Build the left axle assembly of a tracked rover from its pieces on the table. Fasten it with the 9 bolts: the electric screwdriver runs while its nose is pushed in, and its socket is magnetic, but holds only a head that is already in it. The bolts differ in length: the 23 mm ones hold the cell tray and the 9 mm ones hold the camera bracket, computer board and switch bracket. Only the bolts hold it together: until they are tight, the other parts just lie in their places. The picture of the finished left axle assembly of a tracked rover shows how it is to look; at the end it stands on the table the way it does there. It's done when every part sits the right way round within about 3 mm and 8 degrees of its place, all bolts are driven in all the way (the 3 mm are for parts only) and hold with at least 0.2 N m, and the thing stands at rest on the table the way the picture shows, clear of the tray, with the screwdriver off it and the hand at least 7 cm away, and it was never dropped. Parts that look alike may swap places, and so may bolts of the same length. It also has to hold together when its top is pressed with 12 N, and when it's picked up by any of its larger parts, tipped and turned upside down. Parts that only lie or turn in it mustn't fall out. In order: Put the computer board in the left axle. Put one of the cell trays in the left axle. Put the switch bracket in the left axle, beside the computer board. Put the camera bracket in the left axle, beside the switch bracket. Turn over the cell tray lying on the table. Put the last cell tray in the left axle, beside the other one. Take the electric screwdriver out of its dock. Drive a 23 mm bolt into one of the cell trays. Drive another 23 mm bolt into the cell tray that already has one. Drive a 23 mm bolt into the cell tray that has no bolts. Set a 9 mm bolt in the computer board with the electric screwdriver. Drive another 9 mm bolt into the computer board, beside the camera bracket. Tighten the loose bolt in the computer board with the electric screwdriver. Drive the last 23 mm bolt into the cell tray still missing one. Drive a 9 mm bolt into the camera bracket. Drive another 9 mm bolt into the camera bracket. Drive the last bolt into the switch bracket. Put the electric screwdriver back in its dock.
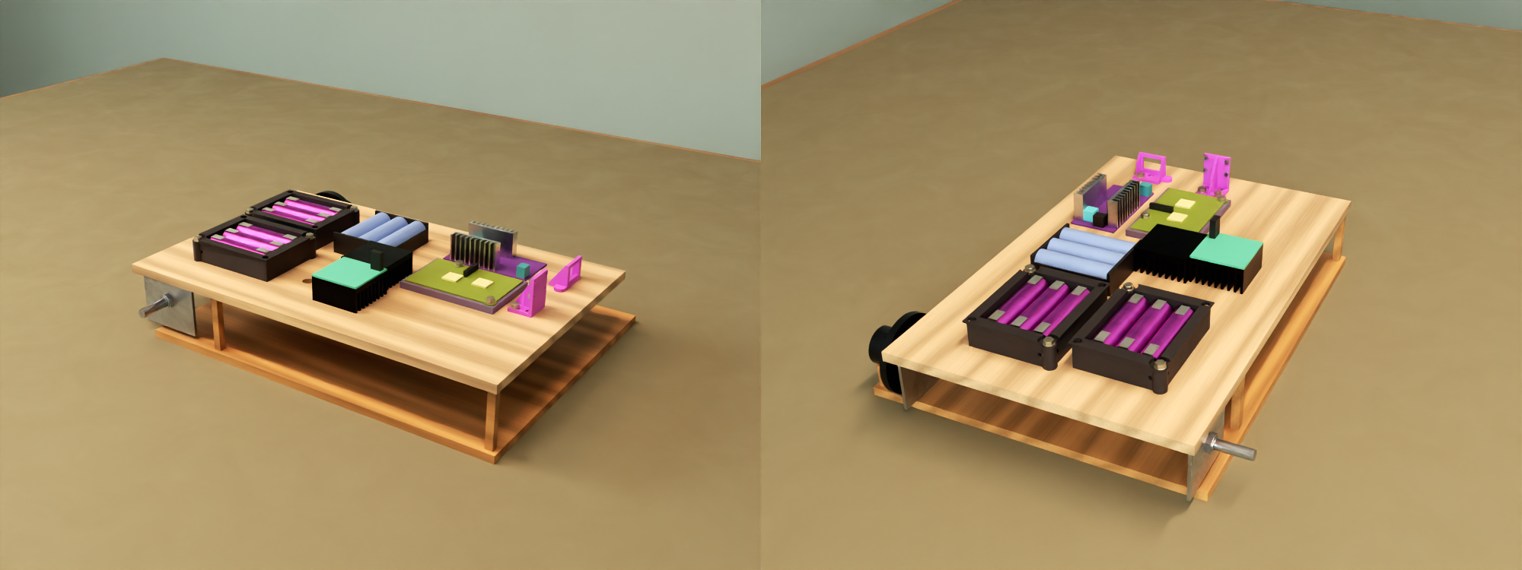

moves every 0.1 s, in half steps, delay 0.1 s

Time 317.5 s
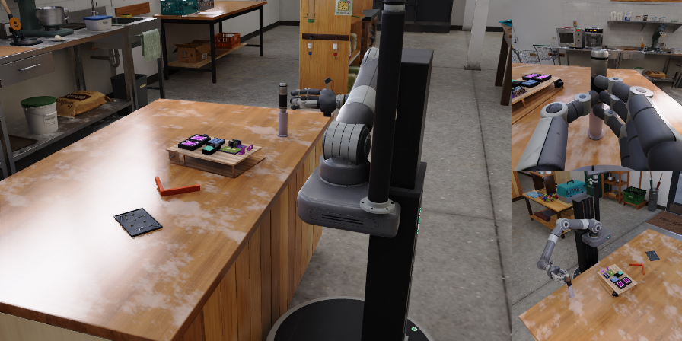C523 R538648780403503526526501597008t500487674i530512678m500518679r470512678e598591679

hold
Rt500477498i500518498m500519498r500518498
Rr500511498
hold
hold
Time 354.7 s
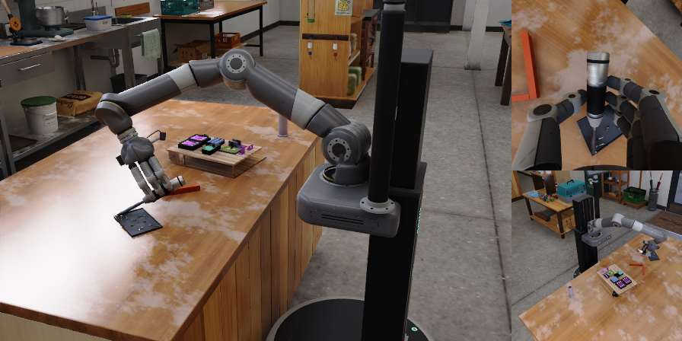C523 R423668607547587484515474405027t500473675i530524677m500523677r470523677e484583632

R500498498524488507500
R500498498524490505500
R502498496524490505500e503484474
R502498494524488507500t500526490
R500498496524488507500
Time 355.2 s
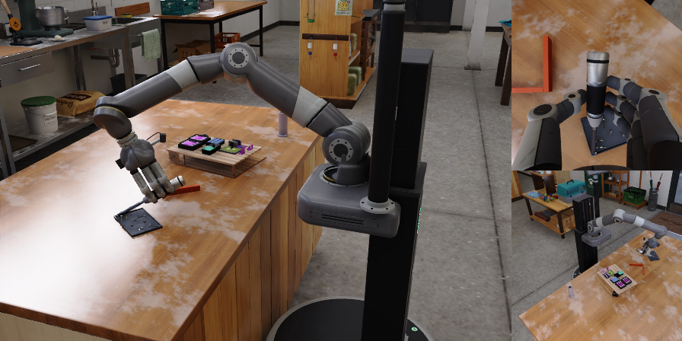C523 R423669607542590510527498404027t500472676i530523677m500523677r470523677e485576624

R500498496524490505500
R502500496524490505500
R504498498524488507500
R502498496524488507500
R502500496526490507500
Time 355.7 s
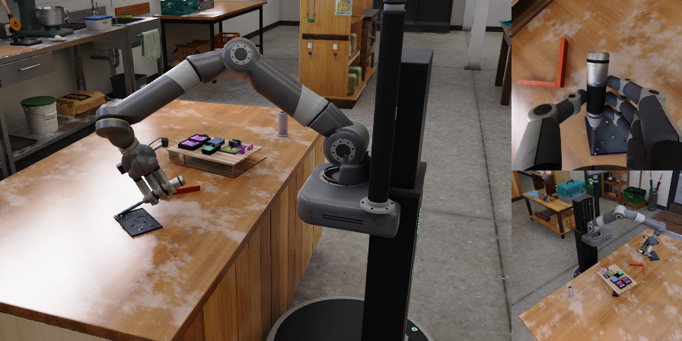C523 R423669607534588534537521410027t500472676i530523677m500523677r470523677e486572616

R502500496526490507500
R502498496524488505500
R502500498524488505500
R502500496524490507500
R502498496518492505500
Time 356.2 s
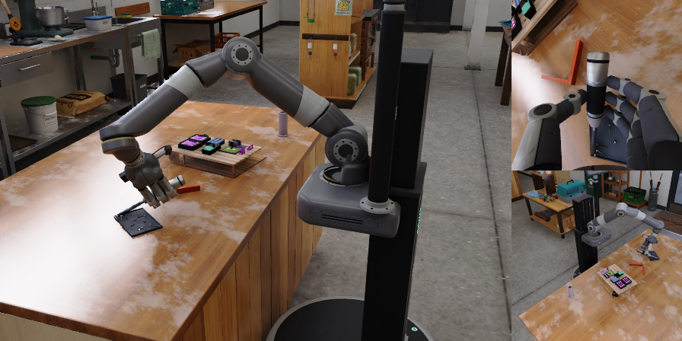C523 R424669606523579557544544422027t500472676i530524678m500523677r470523677e486569606

R502498498
R504498502496502498500
R506498506484508495500
R504496506474514493500
R500496506470516491500
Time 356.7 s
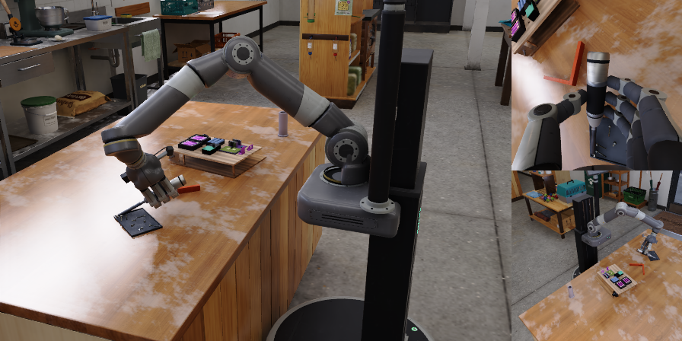C523 R425669606525580555543542420027t500472676i530524678m500523677r470523677e487569605

R498496506468516492500
R498498504466516492500e497518552
R498498504465516490500
R496498506467516490500
R496496504470516491500
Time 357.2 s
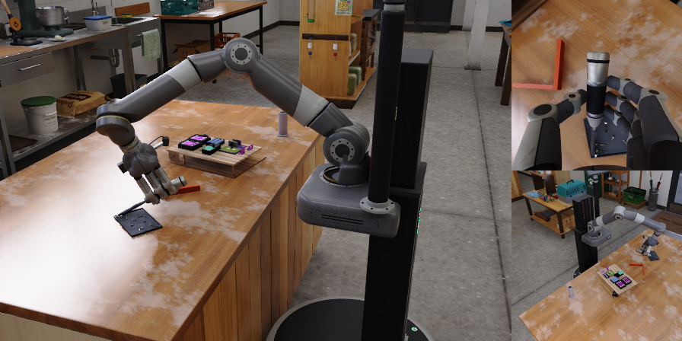C523 R424669607538589524533511406027t500472676i530524678m500523677r470523677e486572618

R494498502474514493500
R492498502476512493500
R496498502478512493500
R498498506478512493500
R500500506476512493500
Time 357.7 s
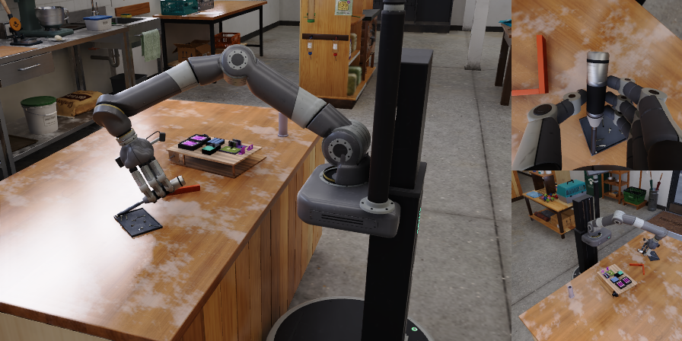C523 R423668607545589497521486403027t500472676i530523677m500523677r470523677e485578626

R500500506476512493500
R500500506478512493500
R498500504478512493500
R500502504476512493500
R500500506478512493500
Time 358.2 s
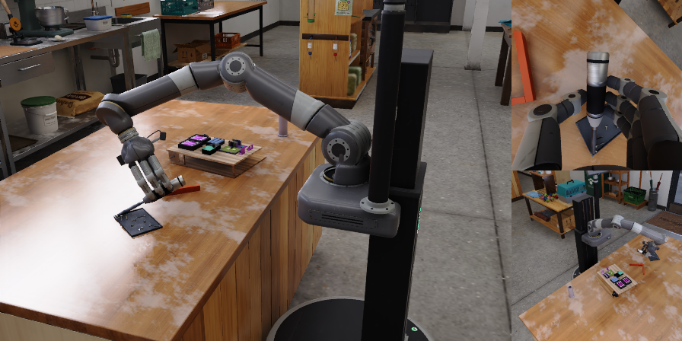C523 R423668608549582472509463407027t500472676i530523677m500523677r470523677e484585634

R500500504480512493500
R500500502484510495500
hold
R504498502
R508496502
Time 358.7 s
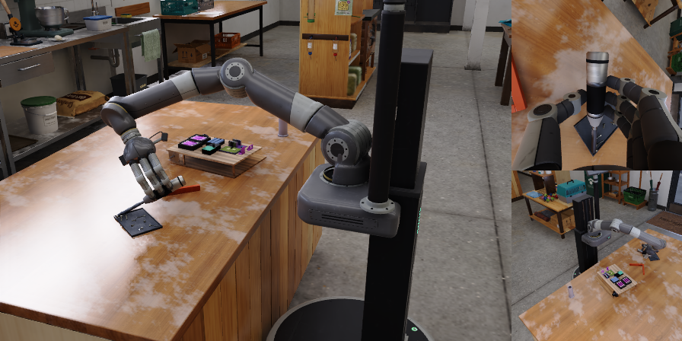C523 R423668608550576457501450413027t500472676i530523677m500523677r470523677e484591640

R512492505
R512486503
R506480508500500498500
R497480520502500494500
R491484528504500492500
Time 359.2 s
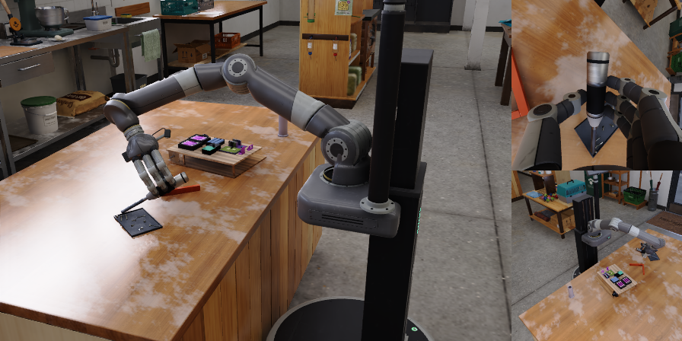C523 R425665610550575458500451413027t500472676i530523677m500523677r470523677e486588641

R491488526504500490500
R493490518
Rm500486496
hold
hold
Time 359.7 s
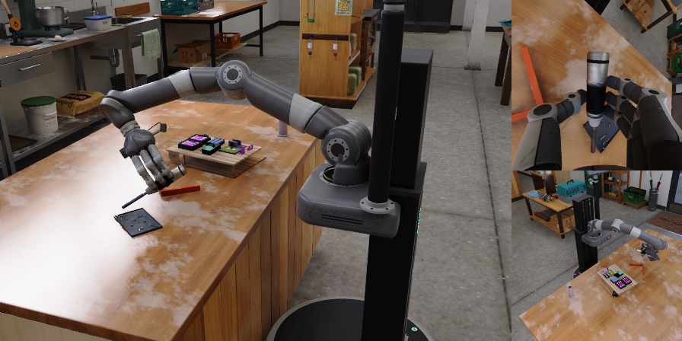C523 R423663615554573459497452412027t500472676i530523677m500523678r470523677e482592639

hold
hold
R500496500
hold
hold
hold
hold
hold
hold
hold
hold
hold
hold
hold
hold
hold
hold
hold
hold
hold
hold
hold
hold
hold
hold
hold
hold
hold
hold
hold
hold
hold
hold
hold
hold
hold
hold
hold
hold
hold
hold
hold
hold
hold
hold
hold
hold
hold
hold
hold
hold
hold
hold
hold
hold
hold
Rr500486495
hold
hold
hold
hold
hold
Ri500488496
hold
hold
hold
hold
hold
hold
Rt500527489
hold
hold
Rm500486495
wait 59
R500496500
R500494500
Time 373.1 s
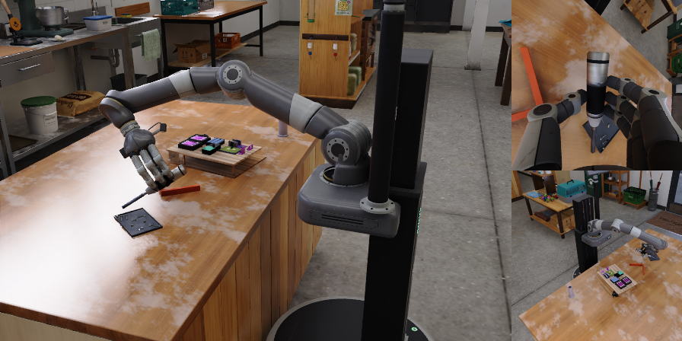C523 R423663615554573459498452412027t500472676i530523677m500523678r470523677e482592639

R500484498
R500474498
R499472488500508500500
R497476476500518500500
R492482466498526500500
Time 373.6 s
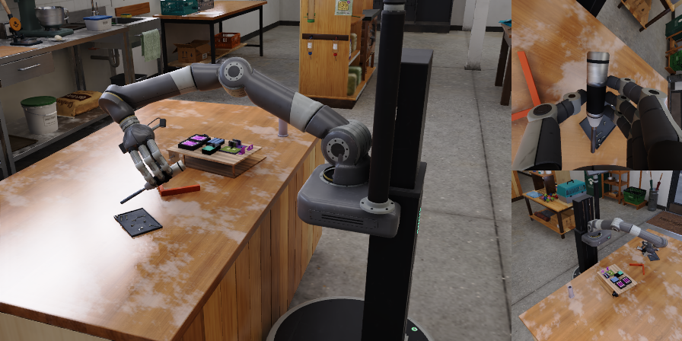C523 R423658613553573457494453412027t500472676i530523677m500523678r470523677e483590638

R488488457498532500500
R486494453500536500500e523478521
R484494451500538500500
R482494449498538500500
R480494449498538502500
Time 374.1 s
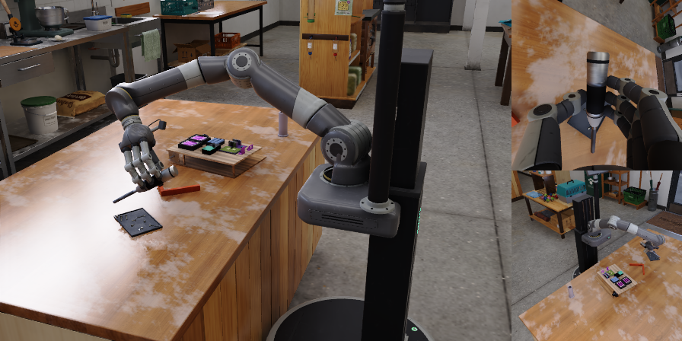C523 R419656600537573442467453419027t500472676i530523677m500523678r470523677e489584642

R478494449500538502500
R474496449500538502500
R472496451498538502500
R472496453498538500500
R474496455500540500500
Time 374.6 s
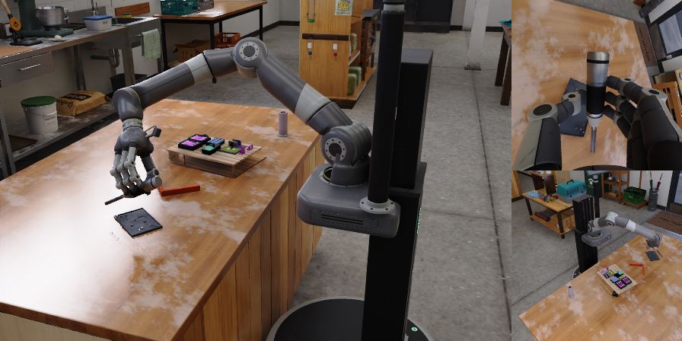C523 R411656586515573433441452435027t500472676i530523677m500523678r470523677e494576642

R472496453500540502500
R470494455500538502500
R466494460500538502500
R464498462500538502500
R464498462500538502500
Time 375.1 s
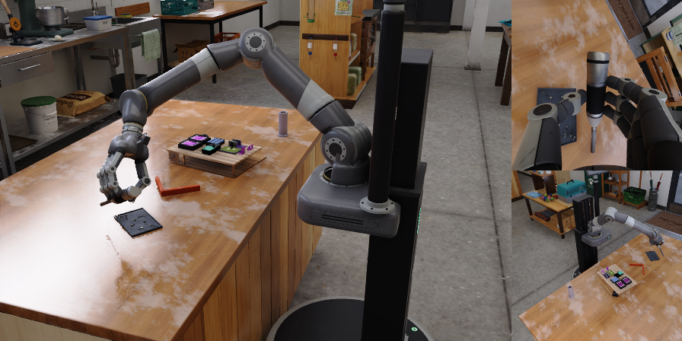C523 R402655574491573432421453460027t500472676i530523677m500523678r470523677e498568638

R462498464500538502500
R462498464500538502500
R466498466500538502500
R467498470500538502500
R467496472500538502500
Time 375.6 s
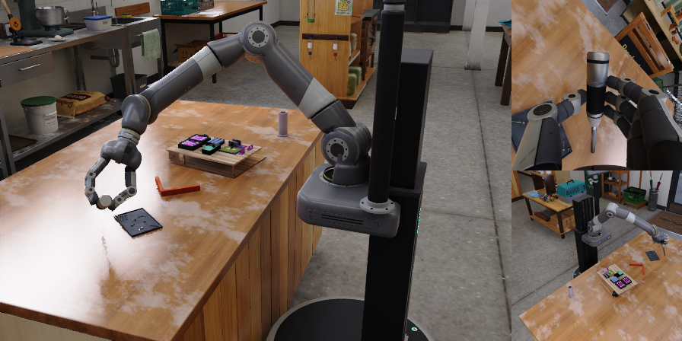C523 R391655564468573440412453490027t500472676i530523677m500523678r470523677e500562630

R465494476500538502500
R467494478500538502500
R469496479502538502500
R471498481502538500500
R471496485502536502500
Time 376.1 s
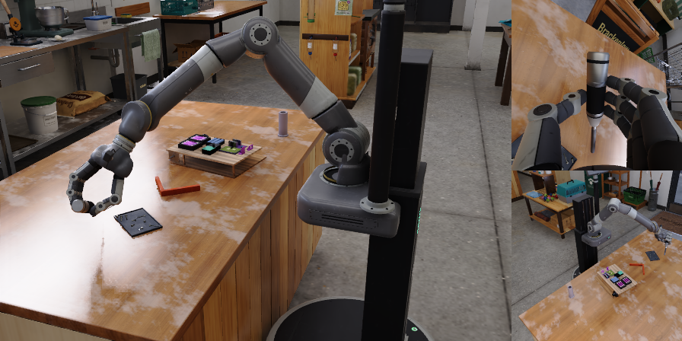C523 R381655558448573455414453522027t500472676i530523677m500523678r470523677e500557616

R471496489502538502500
R474496493500538502500
R476496493500536502500e504494420
R478496499502534502500
R480496501502534502500e508502412
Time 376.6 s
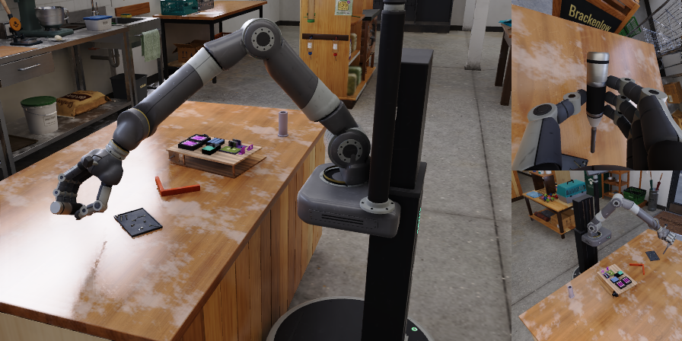C523 R374655557436573474427454550027t500472676i530523677m500523678r470523677e501554595

R484496503502534502500
R486498507502534500500e511512405
R488496507502536502500e513518403
R490498510504538502500
R493498512502538502500
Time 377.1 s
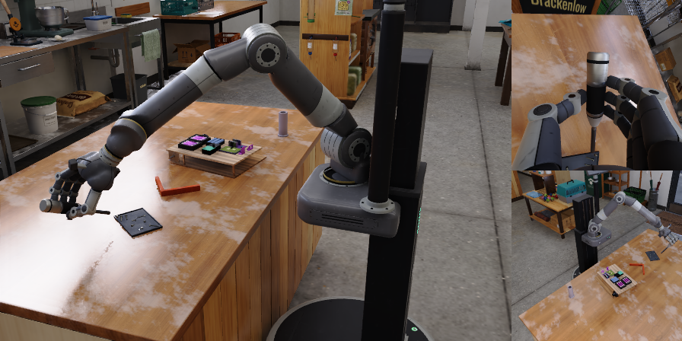C523 R370656559432573496446454571027t500472676i530523677m500523678r470523677e503557572

R495498514502538502500
R499500518502538502500
R501500518502538500500
R503500520504538500500
R507502524504538502500
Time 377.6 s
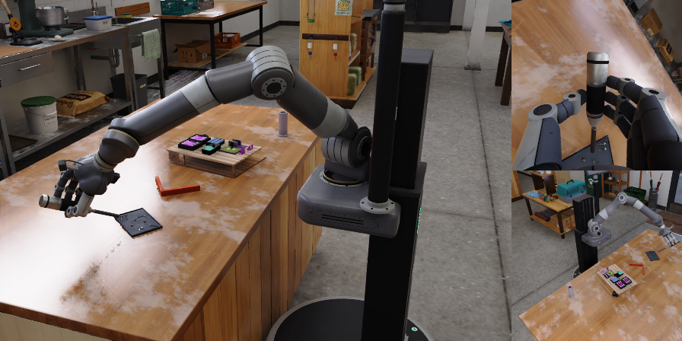C523 R370657564435573520474454585027t500472676i530523677m500523678r470523677e506567549

R513504523502538502500
R515506525502538502500
R519508527504538500500
R523508527502536500500
R526508531502536500500
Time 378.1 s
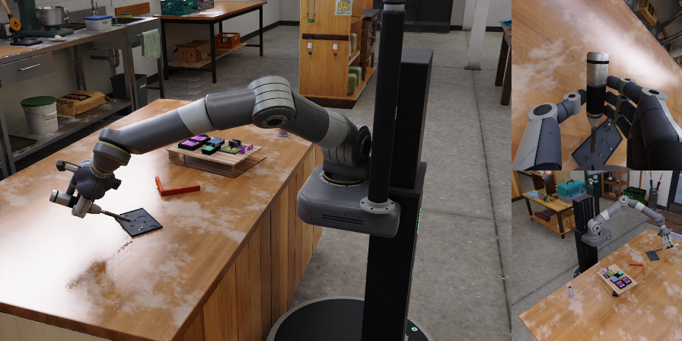C523 R374660571446573542506453588027t500472676i530523677m500523678r470523677e506581535

R527508529502536500500
R527510525502534500500
R525506523502528500500
R519504519502520500500
R510502510502510500500
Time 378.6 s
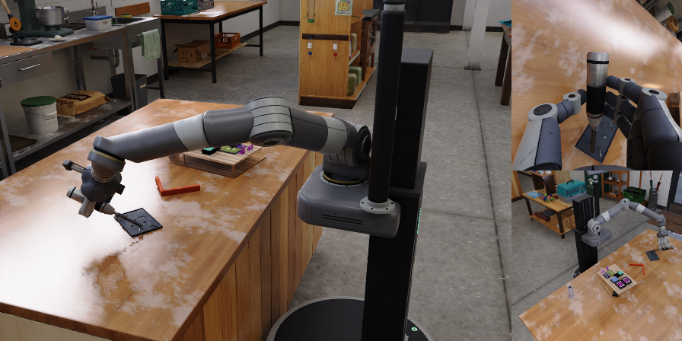C523 R382662578461573556532453582027t500472676i530523677m500523678r470523677e505590530

hold
hold
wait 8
Ri500489497
hold
hold
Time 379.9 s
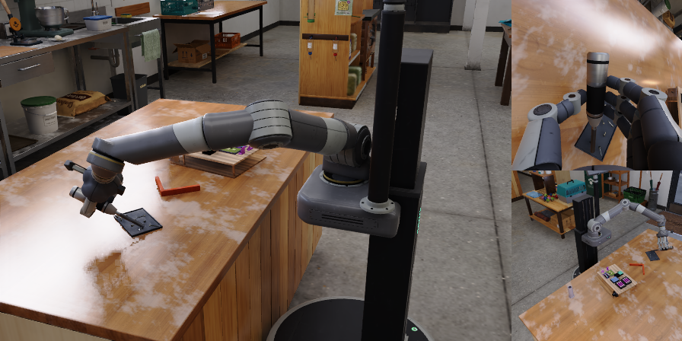C523 R382663579462572558534452581027t500472676i530523677m500523678r470523677e504592529

Ri500488496
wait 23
Rr500486496
hold
hold
hold
hold
hold
hold
hold
hold
R502498504
R505498512
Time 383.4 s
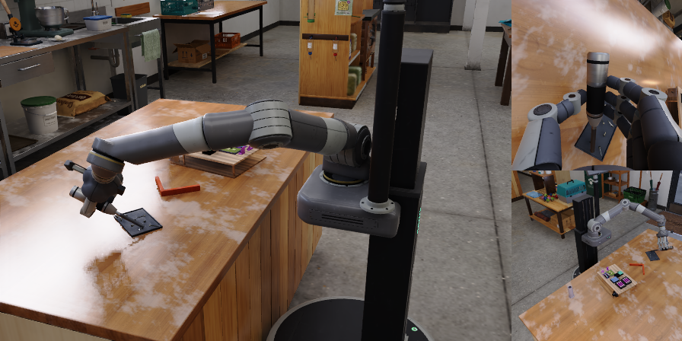C523 R382663579462572558534452581027t500472676i530523678m500523678r470523678e504592529

R507498522
R509500528
R509504526
R507508514
R506508506
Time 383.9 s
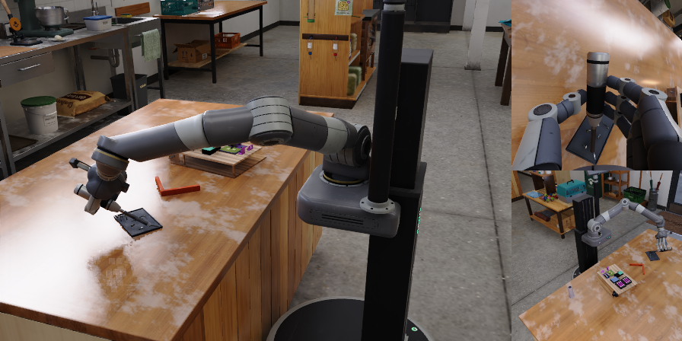C523 R384663585462572558534453581027t500472676i530523678m500523678r470523678e505590530

R506504500
R506500500
R506500500
R508498500r500486495
R512498497
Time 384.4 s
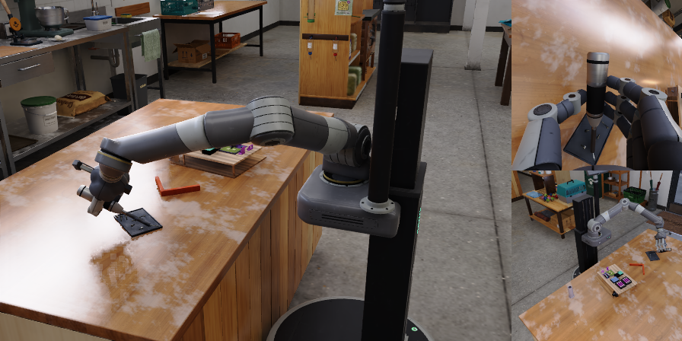C523 R386665585462572558534452581027t500472676i530523678m500523678r470523678e505590529

R512498497
R508498496500498500500
R506498490500492500500
R507498472500482500500
R508498458500472500500
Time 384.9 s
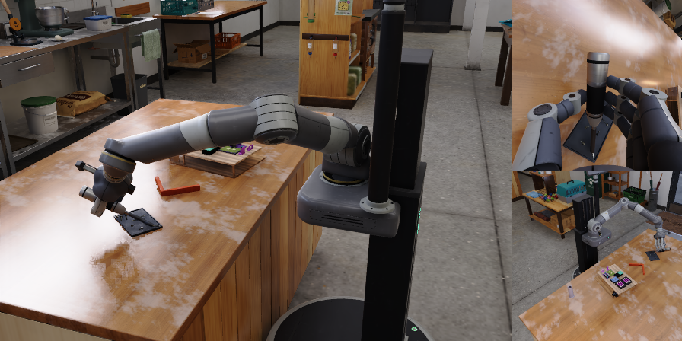C523 R387665584461572557531452582027t500472676i530524678m500523678r470523678e508588528

R512498451498466500500
R514498451498464500500
R518498453500464500500
R516502457500468498500
R509506472500480494500
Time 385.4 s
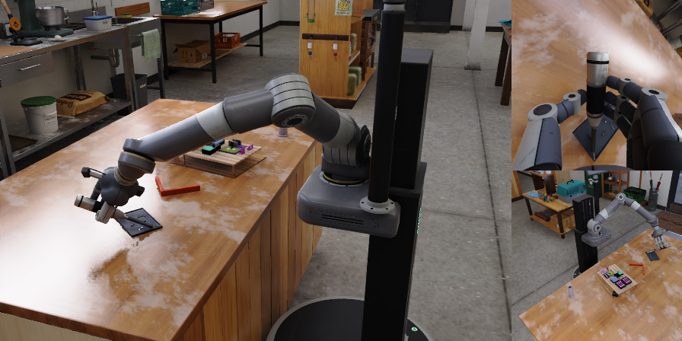C523 R389665571445572542505452588027t500472676i530523677m500523678r470523678e518577529

R499514484503490488500
R492522490505496482500
R490520496505500484500
R496510500
R502502500500500498500
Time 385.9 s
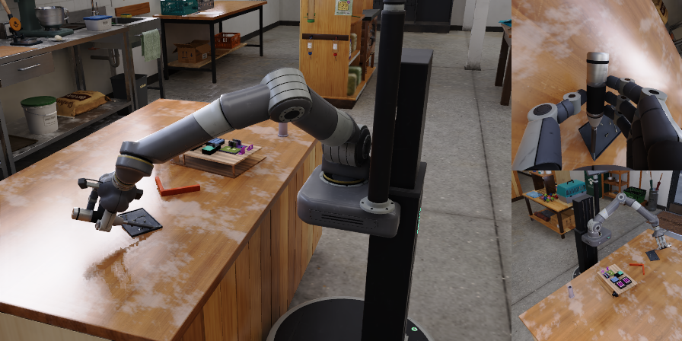C523 R388669567449577539490450586027t500472676i530523677m500523678r470523678e514577532

hold
R502498502
hold
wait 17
R504498502
R506500504496500498500
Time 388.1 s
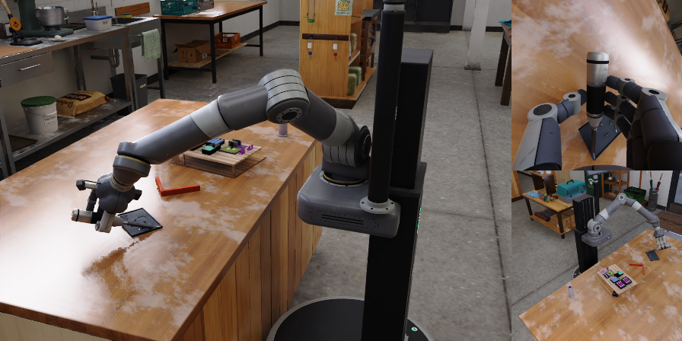C523 R388669567450577539490450586027t500472676i530523677m500523678r470523678e513577532

R506500506488496495500
R504498506480492493500i500489497
R504496506476492491500
R504498506474490491500
R502498506474490491500
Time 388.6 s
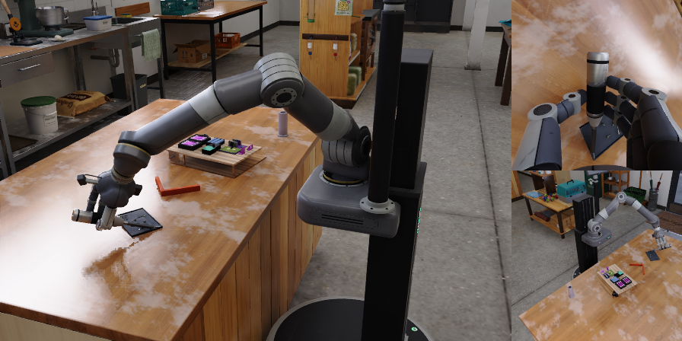C523 R388669567452583527483461591027t500472676i530523678m500523678r470523678e510568543

R502496508474490491500
R504498506474490491500
R504498506474490491500
R502498506476490491500
R502498508475490489500
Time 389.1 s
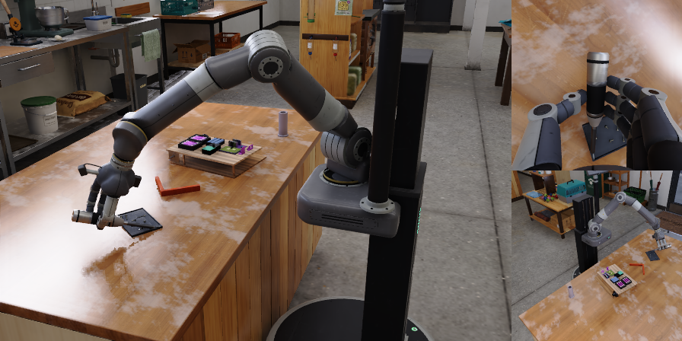C523 R388669568457590502472484595027t500472676i530524678m500523678r470523678e504559564

R502498508473490489500i500488496
R502498506474490491500
R504498506474490491500
R504500506474490491500
R502500506474490491500
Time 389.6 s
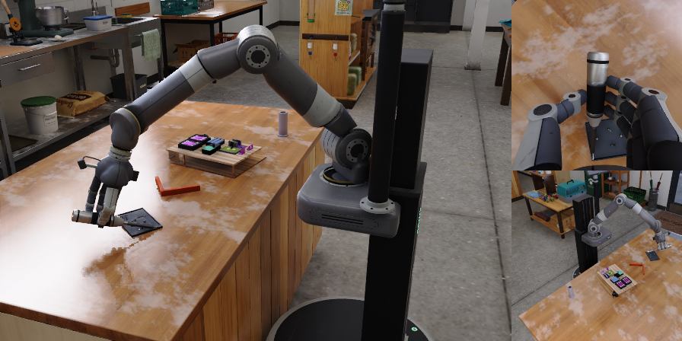C523 R388670568467592478463508592027t500472676i530524678m500523678r470523678e498559581

R502500506474488491500
R502500506474488491500
R502502506474490491500
R500502506475490489500
R500502506475490489500
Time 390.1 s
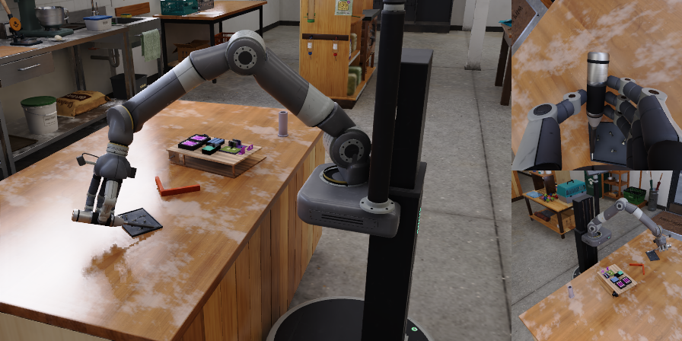C523 R387670569477586454455532583027t500472676i530524678m500523678r470523678e491564594

R502502506474490491500
R502500504478492493500
R502500504486494495500
R504500500498498500500
R502500498512506505500
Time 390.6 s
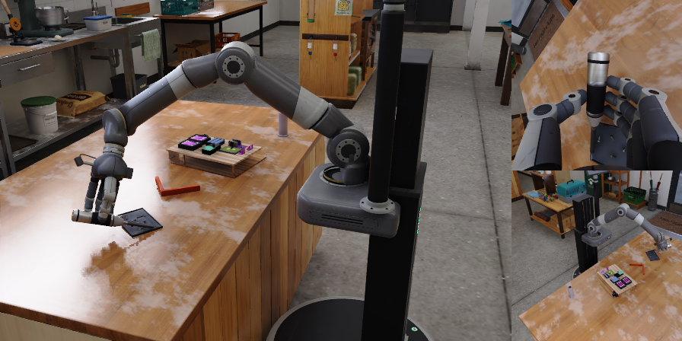C523 R387670569488577438452550572027t500472676i530524678m500523678r470523678e484572603

R502496494522510509500
R502496494531512511500
R504496494533514512500
R504494494533516512500
R504494494535516512500
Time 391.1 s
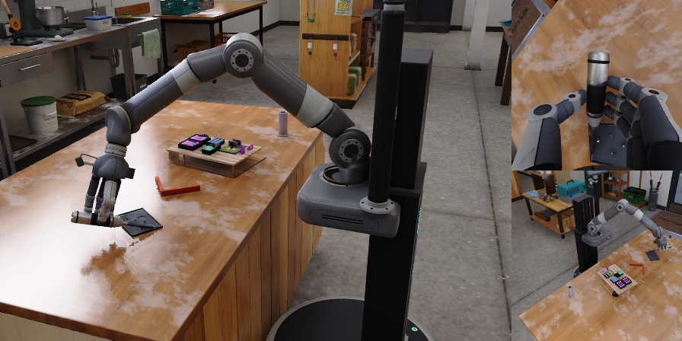C523 R387670569477587456456531584027t500473676i530524678m500523678r470523678e490564593

R504494494535514514500
R506494492533514512500
R508496496529514511500
R508498500527512511500
R508498500524510509500
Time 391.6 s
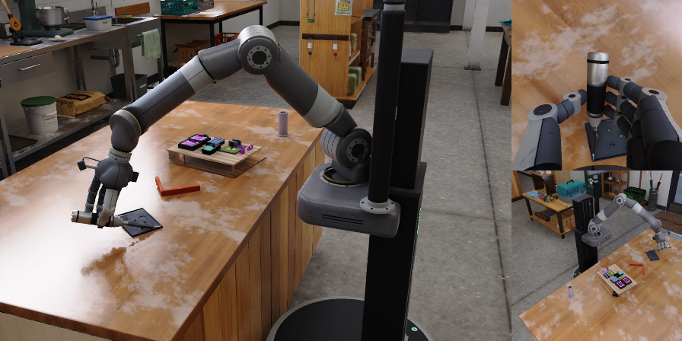C523 R388670568463592486465500594027t500473676i530524678m500524678r470523678e500558576

R508498496524512509500
R506500496524512509500
R508500496524512509500
R506502498524512509500
R506500496526512509500
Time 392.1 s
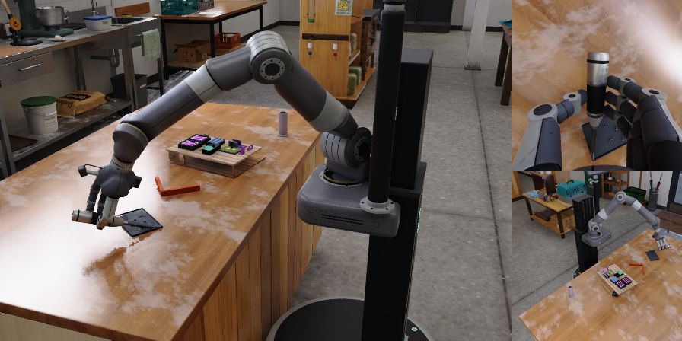C523 R388669568455589510476477594027t500473676i530524678m500523678r470523678e506561558

R506500496526512509500
R506500496524512509500
R506502496522510509500
R506502496520510509500
hold
